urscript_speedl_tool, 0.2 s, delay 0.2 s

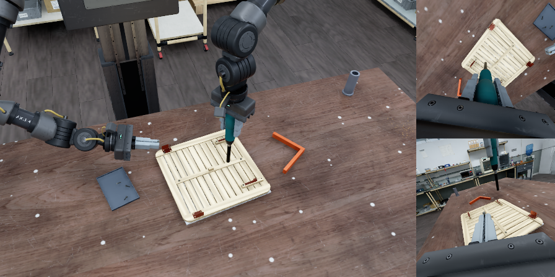R -159 854 748, 98 17 6, 6 0 -100, 2. L 69 724 694, 0 100 0, -78 0 63, 34. Base. Camera 1007, 1 74 67, 100 -1 0

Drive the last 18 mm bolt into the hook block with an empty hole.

speedl(in_tool([0.000, 0.000, 0.000, 0.00, 0.00, 0.00]), a=5) # right
rq_move(249) # right
speedl(in_tool([0.066, 0.204, -0.087, -0.01, 0.01, -0.48]), a=5) # left
rq_move(254) # left
set_base([0.000, 0.000, 0.00])
